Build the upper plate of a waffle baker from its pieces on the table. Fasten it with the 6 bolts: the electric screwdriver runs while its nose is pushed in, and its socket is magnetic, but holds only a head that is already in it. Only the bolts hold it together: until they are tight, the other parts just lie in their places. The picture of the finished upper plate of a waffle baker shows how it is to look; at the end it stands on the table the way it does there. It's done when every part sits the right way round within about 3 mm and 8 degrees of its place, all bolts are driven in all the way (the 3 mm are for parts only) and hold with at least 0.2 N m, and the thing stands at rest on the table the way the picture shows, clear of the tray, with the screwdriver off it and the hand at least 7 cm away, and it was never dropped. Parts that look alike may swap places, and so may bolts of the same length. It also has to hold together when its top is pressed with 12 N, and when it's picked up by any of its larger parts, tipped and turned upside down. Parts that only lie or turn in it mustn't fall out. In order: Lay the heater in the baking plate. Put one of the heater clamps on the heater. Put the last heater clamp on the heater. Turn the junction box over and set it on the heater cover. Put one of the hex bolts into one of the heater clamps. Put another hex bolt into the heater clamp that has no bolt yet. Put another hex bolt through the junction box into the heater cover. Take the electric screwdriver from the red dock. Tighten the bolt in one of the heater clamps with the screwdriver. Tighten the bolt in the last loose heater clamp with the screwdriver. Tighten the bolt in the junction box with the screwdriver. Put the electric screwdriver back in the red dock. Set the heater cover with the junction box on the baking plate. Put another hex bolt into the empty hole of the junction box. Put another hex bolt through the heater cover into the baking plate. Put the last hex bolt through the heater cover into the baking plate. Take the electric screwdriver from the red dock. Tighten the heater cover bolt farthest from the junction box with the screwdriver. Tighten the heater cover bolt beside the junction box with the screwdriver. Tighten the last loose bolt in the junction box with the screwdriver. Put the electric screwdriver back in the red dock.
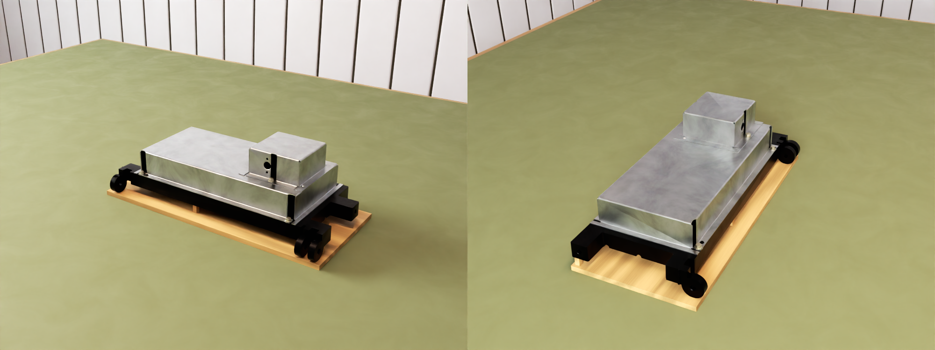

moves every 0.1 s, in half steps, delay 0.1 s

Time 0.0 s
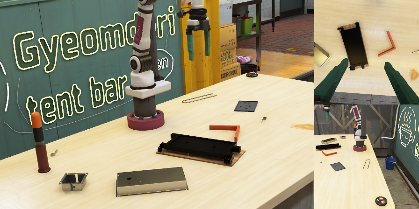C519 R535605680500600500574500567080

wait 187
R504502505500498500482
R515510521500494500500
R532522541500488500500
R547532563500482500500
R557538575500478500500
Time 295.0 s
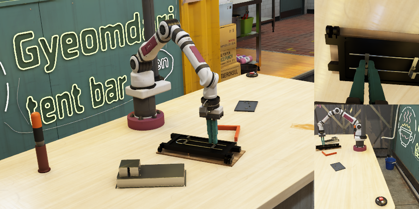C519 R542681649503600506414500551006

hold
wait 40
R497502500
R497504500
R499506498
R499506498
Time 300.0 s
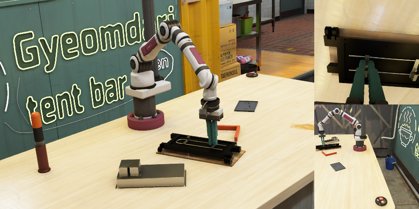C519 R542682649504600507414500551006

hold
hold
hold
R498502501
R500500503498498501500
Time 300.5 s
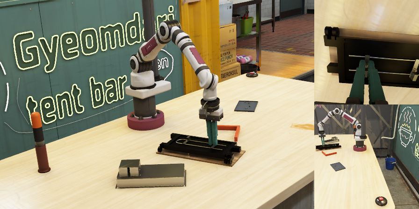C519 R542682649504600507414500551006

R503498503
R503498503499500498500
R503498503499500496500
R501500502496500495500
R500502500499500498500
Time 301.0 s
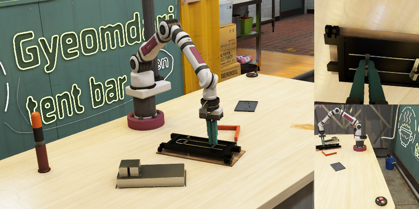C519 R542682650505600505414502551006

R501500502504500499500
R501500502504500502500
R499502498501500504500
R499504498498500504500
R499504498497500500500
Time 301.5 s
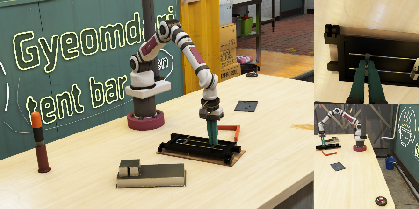C519 R542682650504600506414500551006

hold
R500504500
R500504500500500500500
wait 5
R500502500
R500498500502500499500
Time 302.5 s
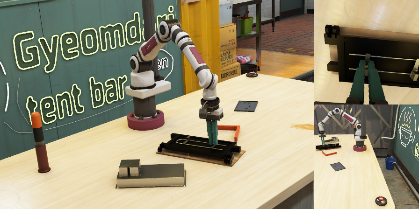C519 R542682650505600506414501551006

hold
R498498501
R500500500502500499500
R500502500502500496500
R500502500502500499500
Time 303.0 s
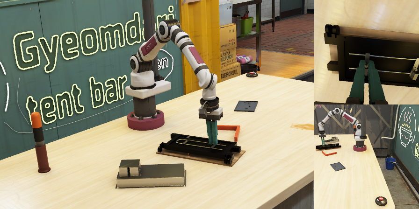C519 R542682650506600507414502551006

R498502501504500505500
R498502501499500506500
R500502500494500502500
hold
R502504499500500497500
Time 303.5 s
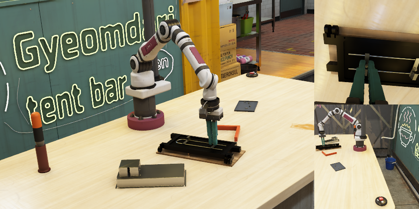C519 R542683650504600505414501551006

R500502500503500497500
hold
R500500500
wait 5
R501500502501500502500
R501502502501500504500
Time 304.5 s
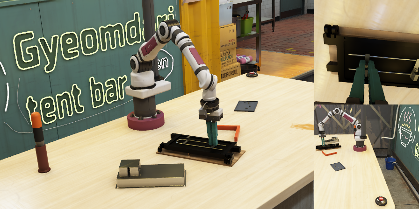C519 R542683650505600507414501551006

hold
R500504500
R501504502
R500504500
hold
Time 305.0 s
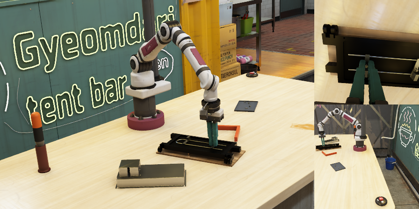C519 R542684650503600507414499551006

R500504500
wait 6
R501500502
R501498502
R500498500497500500500
hold
hold
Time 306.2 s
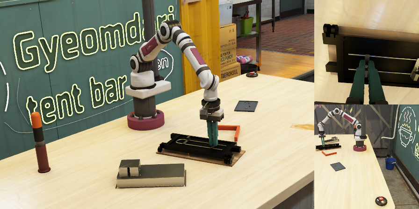C519 R542683650503600506414500551006

R500502500499500498500
R500504500
R500504500
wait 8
R499500498
R499498498
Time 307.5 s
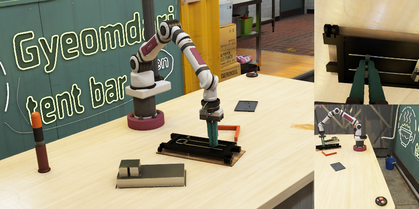C519 R542684650504600506414501551006

R498498501
R498498501502500499500
R498502501
R499504498
R500504500
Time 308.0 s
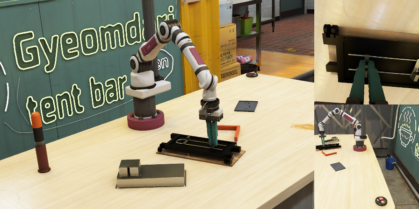C519 R542684650505600506414501551006

R500504500
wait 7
R500502500
R500498500
hold
R502498499
hold
R500502500
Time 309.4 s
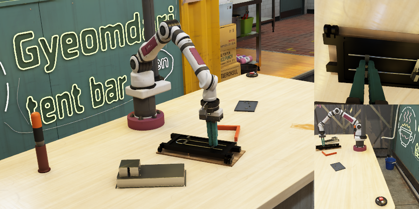C519 R542683650505600506414501551006

R500504500
R500504500
hold
R500502500
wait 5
R500502500500500500507
hold
hold
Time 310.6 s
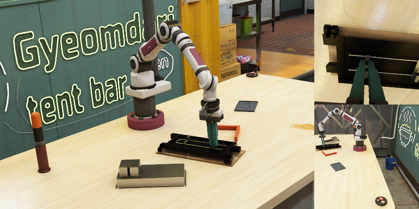C519 R542684650505600506414501551009

hold
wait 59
R497488497
R498470494
R501456504503514497500
R511448522511536494500
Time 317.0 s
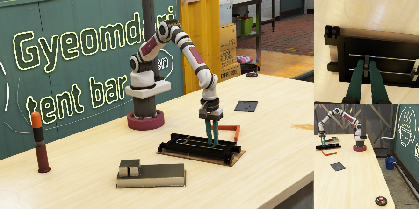C519 R542680649505600506414501551013

R522462549516556492500
R534488576521566491500
R539506592525570492500
R543510597528570493503
R546510597529568494500
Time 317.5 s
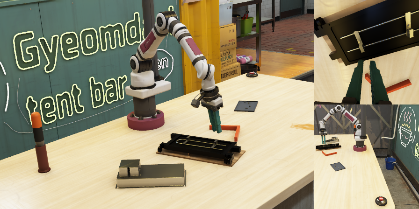C519 R550675666518597516452495588013

R548508596532568495500
R546508594534568498497
R542510595537568498500
R543510597540566498500
R546506600543564501500
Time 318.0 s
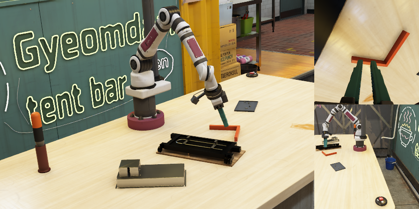C519 R562677690534590526510469594012

R544506601544562503500
R543508599545562504500
R542510598548560505500
R539508595549558506500
R539506595552556509500
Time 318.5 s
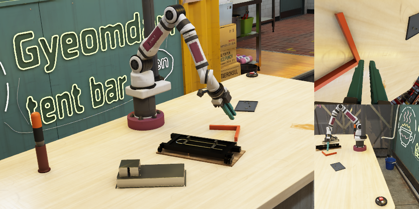C519 R573679715549579537556440556011

R539506595554554510500
R542506595554552510500
R543506597556550511500
R542506595560548513500
R541506593560546513500
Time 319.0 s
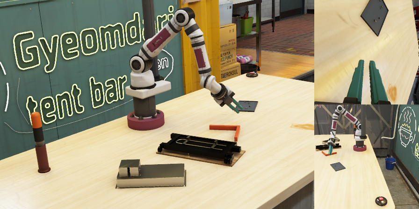C519 R584681739561566545576435493011

R538504593561542514500
R538506593562540516500
R538508593565538516500
R538506593565536516500
R535506583557530515500
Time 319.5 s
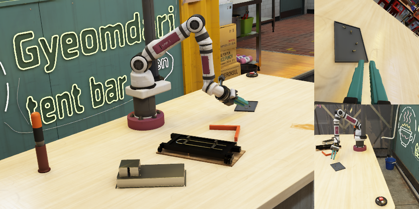C519 R595683763571548552569466436011

R530506568548522515500
R522508552539516509500
R515512537529512507500
R508516522517506504500
R503520513
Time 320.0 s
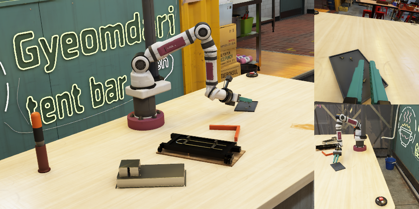C519 R601685777576536554559499419011

R504518507
R501516504
R501510502
R500506500
R500504500
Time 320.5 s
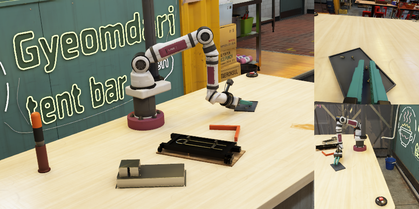C519 R602689779576536555558501419011

R499504498
R500504500
R500502500
hold
hold
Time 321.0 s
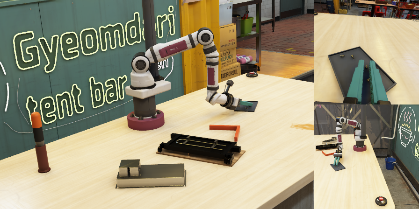C519 R601690779576536555558501419011

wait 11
R500500500500502500500
R502502499
R502504499500504500500
R502506499
R500506500
R500504500
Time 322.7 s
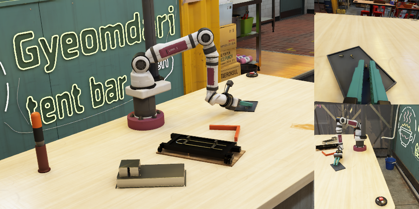C519 R602690779577536553557501418011

R500504500
R500502500
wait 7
R500500500500500500497
hold
hold
hold
hold
hold
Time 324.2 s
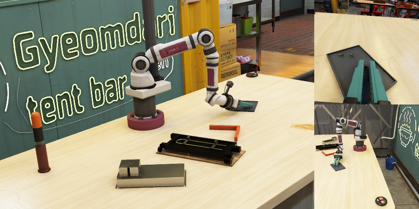C519 R602691779577536553557501418011

hold
R500500500500500500497
hold
hold
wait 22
R499488498
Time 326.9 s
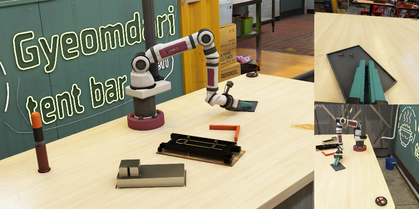C519 R602691779577536553557501418006

R499470496496500501500
R500460474491498502500
R503464438487498506500
R502478408484496506500
R503490394482496507500
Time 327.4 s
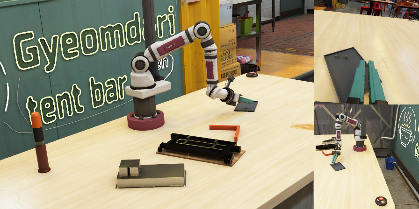C519 R601683767575543551558495419006

R503496391482496507500
R502496392481496508500
R499498392479496507500
R500498386479496507500
R500500386481496508500
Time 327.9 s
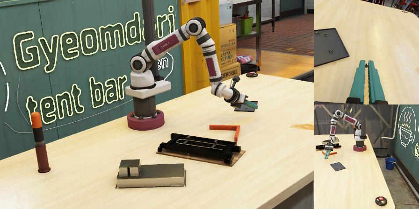C519 R601682739570555546562486423006

R501500388481496508500
R504500388481496508500
R504500385481496508500
R501500385482496507500
R502498387482494507500
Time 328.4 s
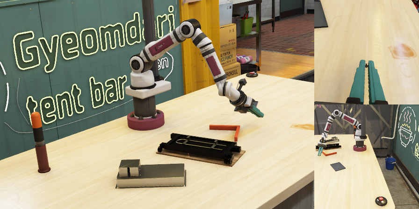C519 R601682710564566540567478429006

R502496387482494510500
R501498388482494510500
R495500387482494510500
R488500388481494508500
R481500389481494508500
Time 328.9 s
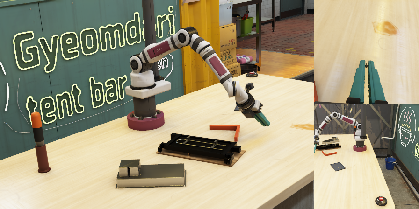C519 R600681681555576533574474438006

R472500391484494508500
R463500396484494508500
R451498400482494510500
R438496406483492511500
R427496415485492510500
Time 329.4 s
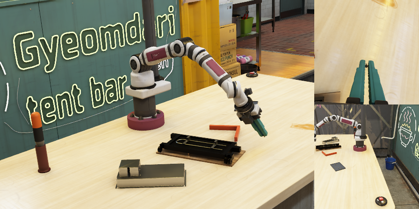C519 R589680654547585525580472447006

R419498427485492510500
R409498437483492511500
R401498446483490511500
R395498454486490511500
R391500463487490513500
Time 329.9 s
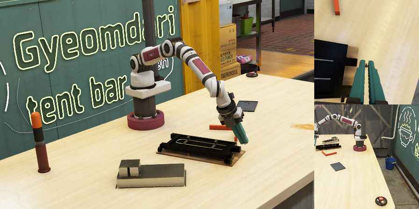C519 R565679639538591517586472457006

R391500471486490514500
R388498478486490514500
R388500481487490513500
R388498484487490513500
R388496486489488515500
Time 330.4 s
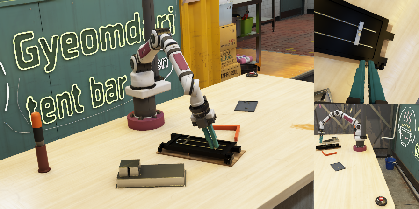C519 R536679633528596508591476467006

R388494486489488515500
R389496485489490515500
R389496482489490515500
R389496482490490516500
R388496484490490516500
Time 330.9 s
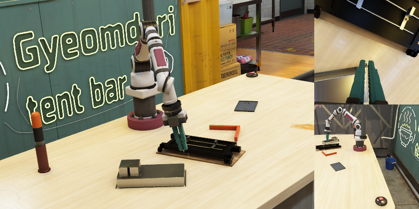C519 R507677628517599500596484478006

R388496484490490516500
R389496482490488516500
R390496479490488516500
R393496480490490516500
R402500485491492515500
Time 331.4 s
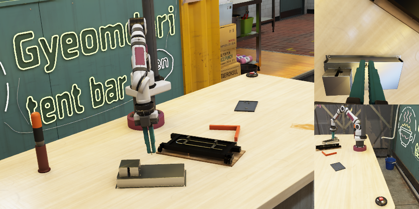C519 R479676624505600491599494489006

R423508488492494512500
R446518488495496509500
R468522490
R482522491500498503500
R492520494
